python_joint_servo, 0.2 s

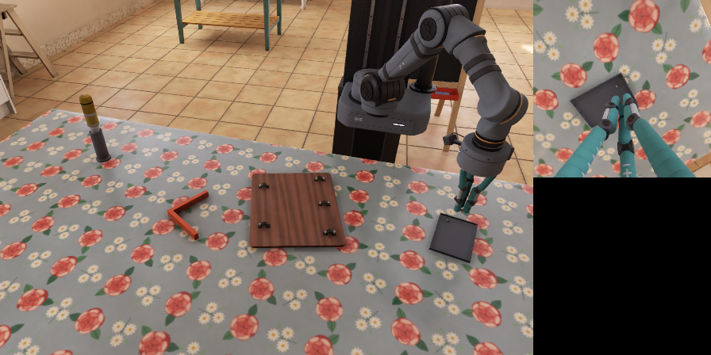R joints -13 -27 31 94 -16 68 -73, 490 288 68, -6 0 -100, -100 -6 6, 9. Torso joints 623. Base. Camera 1396 59 766, -76 -25 -60, -31 95 -1
arm.servo_j([-0.231, -0.475, 0.544, 1.641, -0.273, 1.179, -1.269])
arm.gripper.move(0.009)
torso.move(0.623)
base.move(0.000, 0.000, 0.000)

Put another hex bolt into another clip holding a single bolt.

arm.servo_j([-0.227, -0.476, 0.541, 1.645, -0.270, 1.177, -1.273])
arm.gripper.move(0.007)
base.move(0.000, -0.003, 0.000)
